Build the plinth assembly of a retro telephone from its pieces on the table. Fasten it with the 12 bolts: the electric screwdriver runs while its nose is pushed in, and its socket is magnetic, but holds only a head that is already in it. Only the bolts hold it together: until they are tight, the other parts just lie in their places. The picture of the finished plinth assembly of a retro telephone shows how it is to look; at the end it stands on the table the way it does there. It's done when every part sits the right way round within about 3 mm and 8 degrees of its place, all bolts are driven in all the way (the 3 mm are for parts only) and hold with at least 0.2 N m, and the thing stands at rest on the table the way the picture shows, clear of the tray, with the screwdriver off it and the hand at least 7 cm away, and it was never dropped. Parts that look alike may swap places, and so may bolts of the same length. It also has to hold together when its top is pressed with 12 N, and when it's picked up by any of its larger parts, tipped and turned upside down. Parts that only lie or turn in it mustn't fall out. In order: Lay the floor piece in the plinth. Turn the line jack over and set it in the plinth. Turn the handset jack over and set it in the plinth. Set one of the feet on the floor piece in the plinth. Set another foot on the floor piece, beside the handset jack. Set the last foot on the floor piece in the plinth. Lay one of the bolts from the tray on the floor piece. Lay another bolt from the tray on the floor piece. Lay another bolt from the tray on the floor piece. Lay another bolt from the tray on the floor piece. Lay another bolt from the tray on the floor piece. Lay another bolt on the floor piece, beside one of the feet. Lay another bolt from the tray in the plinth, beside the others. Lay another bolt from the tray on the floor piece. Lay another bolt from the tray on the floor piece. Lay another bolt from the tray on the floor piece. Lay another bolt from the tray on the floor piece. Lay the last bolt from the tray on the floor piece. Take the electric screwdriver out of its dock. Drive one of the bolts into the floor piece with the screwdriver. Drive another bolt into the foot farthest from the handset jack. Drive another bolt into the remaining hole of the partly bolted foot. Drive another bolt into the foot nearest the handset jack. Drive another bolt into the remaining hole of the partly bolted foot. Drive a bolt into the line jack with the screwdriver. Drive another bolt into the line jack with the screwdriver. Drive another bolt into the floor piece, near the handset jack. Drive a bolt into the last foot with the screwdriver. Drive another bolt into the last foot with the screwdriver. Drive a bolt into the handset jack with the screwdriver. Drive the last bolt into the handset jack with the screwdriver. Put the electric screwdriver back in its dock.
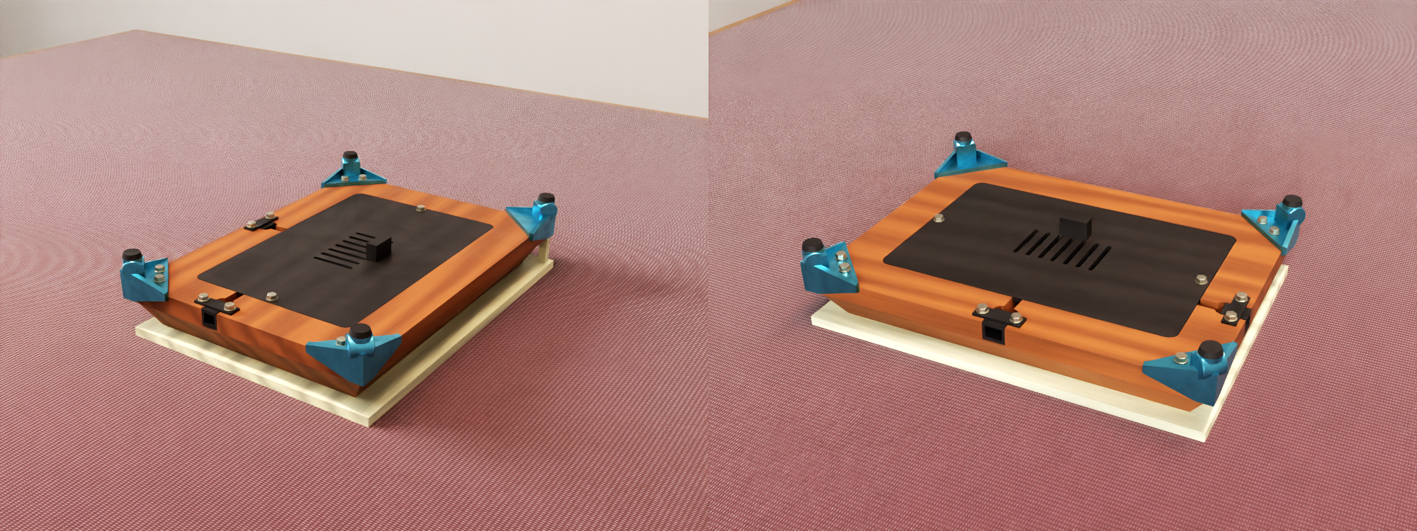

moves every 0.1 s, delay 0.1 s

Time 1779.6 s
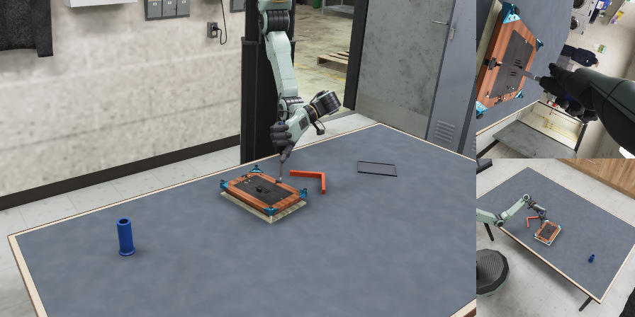C525 R527650613408536516485505401000t580615594i528539589m507536573r485535564e559656710

R502509501
R502507501
hold
hold
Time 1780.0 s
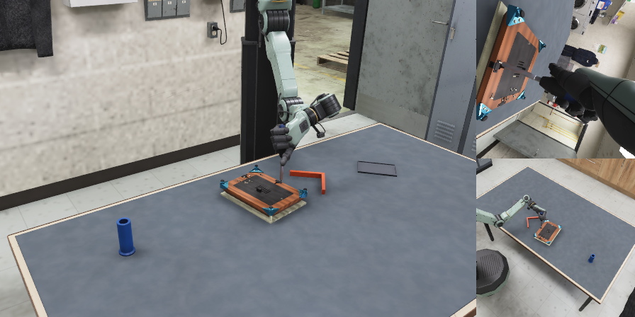C525 R527653613408536516485505401000t580615594i528539589m507536573r485535564e559657710

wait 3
R500500500
R499501500
R499501500
R500501500
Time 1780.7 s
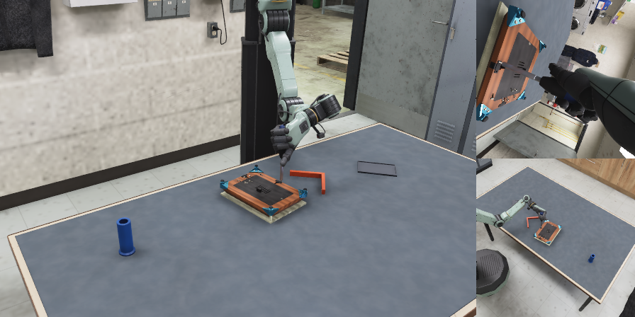C525 R527653613408536516485504401000t580615594i528539589m507536573r485535564e559657710

R500501500
hold
hold
hold
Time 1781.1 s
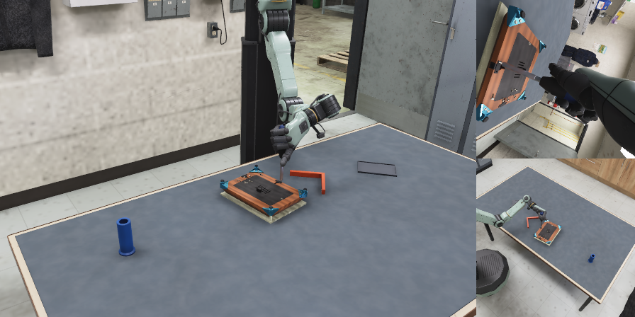C525 R527654613408537515485504401000t580615594i528539589m507536573r485535564e559657710

hold
R500501500
hold
hold
